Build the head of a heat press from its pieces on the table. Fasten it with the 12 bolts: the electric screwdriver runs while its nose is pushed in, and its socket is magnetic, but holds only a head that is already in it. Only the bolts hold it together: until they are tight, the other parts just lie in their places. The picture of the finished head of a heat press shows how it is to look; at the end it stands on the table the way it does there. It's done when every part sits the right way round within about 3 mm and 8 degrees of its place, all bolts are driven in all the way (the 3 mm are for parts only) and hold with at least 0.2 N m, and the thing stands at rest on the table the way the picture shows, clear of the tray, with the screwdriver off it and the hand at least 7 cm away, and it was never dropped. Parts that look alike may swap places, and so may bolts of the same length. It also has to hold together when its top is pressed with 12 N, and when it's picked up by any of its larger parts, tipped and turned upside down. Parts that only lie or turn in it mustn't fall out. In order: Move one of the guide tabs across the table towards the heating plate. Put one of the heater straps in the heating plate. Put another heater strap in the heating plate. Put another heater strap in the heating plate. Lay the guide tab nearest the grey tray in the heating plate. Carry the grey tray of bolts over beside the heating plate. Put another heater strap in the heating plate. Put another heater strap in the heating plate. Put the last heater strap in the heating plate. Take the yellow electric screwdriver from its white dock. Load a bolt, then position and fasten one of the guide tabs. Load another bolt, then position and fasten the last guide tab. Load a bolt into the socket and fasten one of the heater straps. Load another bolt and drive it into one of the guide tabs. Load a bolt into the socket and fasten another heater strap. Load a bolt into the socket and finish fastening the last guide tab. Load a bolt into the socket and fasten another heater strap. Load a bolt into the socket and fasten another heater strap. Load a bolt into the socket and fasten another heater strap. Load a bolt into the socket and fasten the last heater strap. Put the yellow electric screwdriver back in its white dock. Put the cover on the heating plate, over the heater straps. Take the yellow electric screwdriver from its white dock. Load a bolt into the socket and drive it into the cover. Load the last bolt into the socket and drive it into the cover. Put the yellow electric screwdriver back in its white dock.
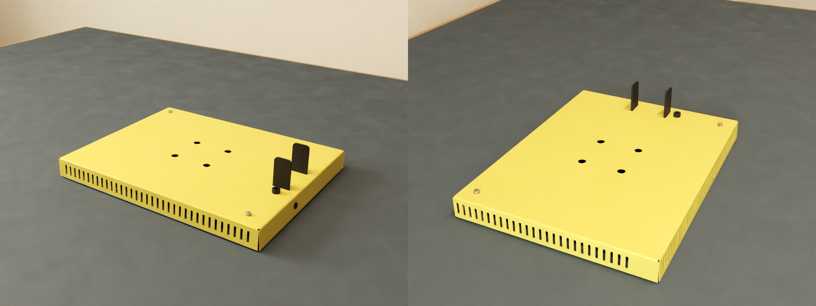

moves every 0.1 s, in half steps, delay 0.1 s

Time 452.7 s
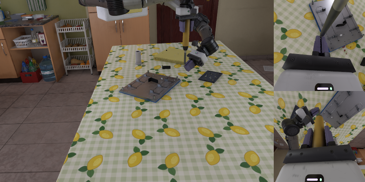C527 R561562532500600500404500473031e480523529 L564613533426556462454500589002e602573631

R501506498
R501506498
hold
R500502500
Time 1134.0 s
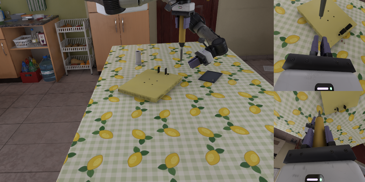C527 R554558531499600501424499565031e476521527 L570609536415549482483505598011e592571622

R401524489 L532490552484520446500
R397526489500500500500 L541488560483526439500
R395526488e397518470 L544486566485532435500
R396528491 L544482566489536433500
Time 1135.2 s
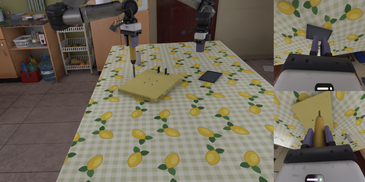C527 R490576525500600500424500565031e412533518 L590601568499600499553501585011e615552646

R427528493
R449532492
R468530495
R486522496
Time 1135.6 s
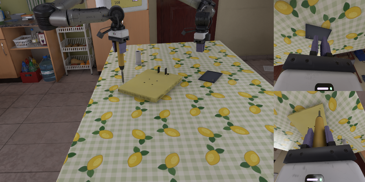C527 R477582524499600500424499565031e396534522 L591601568501600500554500584011e615551646

R497514498
hold
R500500500
hold
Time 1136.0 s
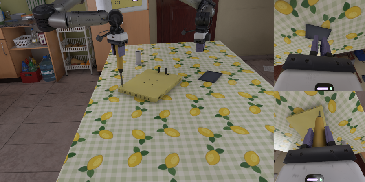C527 R475586524499600500424499565031e395535523 L591601568501600500554500584011e615551646

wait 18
R502500501
R502502501
R502504501
R500504500
R500504500
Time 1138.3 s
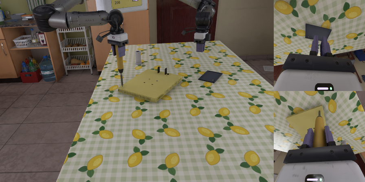C527 R476586524499600500424499565031e395535523 L591601568501600500554500584011e615551646

R499504502
R499504502
R497504501
R500502500
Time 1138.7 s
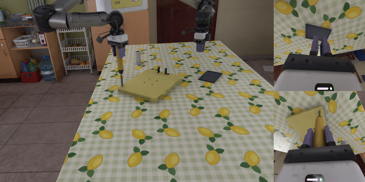C527 R476587524499600500424499565031e395536523 L591601568501600500554500584011e615551646

R502502501
R502502504
hold
R498502503
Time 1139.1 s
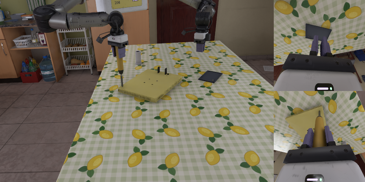C527 R476588524499600500424499565031e395536523 L591601568501600500554500584011e615551646

R495502501
R497504498
R499504497
R504504500
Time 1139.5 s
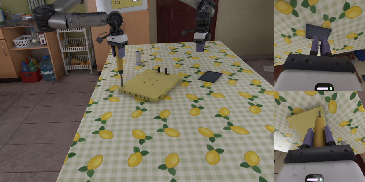C527 R475588524500600500424500565031e394536524 L591601568501600500554500584011e615551646

R505504503
R501504505
R499504506
R498506503
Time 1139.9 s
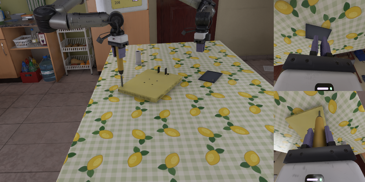C527 R476588524499600500424499565031e395536523 L591601568501600500554500584011e615551646

R500508500
hold
hold
hold
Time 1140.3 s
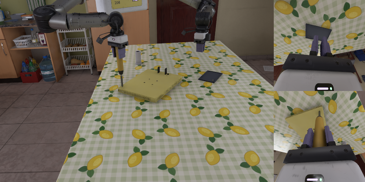C527 R476588524499600500424499565031e395536524 L591601568501600500554500584011e615551646

hold
hold
hold
hold
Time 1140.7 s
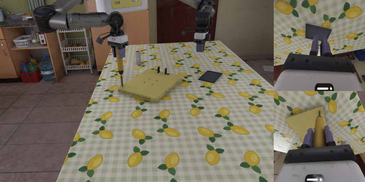C527 R476588524499600500424499565031e395536524 L591601568501600500554500584011e615551646

hold
hold
hold
hold
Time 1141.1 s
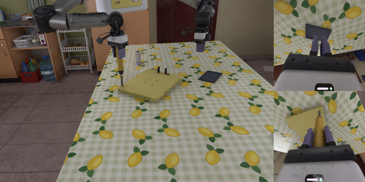C527 R476588524499600500424499565031e395536524 L591601568501600500554500584011e615551646

hold
hold
hold
hold
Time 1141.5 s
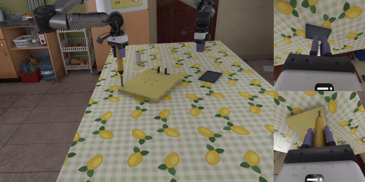C527 R476588524499600500424499565031e395536524 L591601568501600500554500584011e615551646

hold
hold
hold
hold
